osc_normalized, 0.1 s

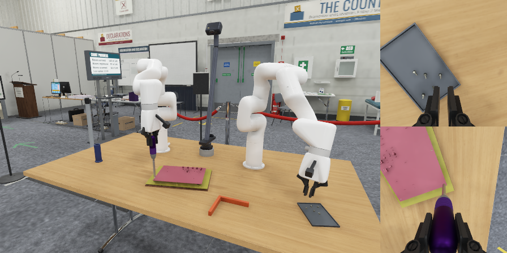R 512 -71 235, -1 2 -100, 100 -7 -1, 31. L 403 619 75, 25 -13 -96, -24 -97 7, 11. Camera 1371 569 547, -87 -44 -23, -45 89 -1

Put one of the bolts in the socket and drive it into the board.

[0.000, 0.000, 0.000, 0.000, 0.000, 0.000, 1.00, 0.000, 0.056, -0.039, 0.013, -0.002, 0.042, 0.75]
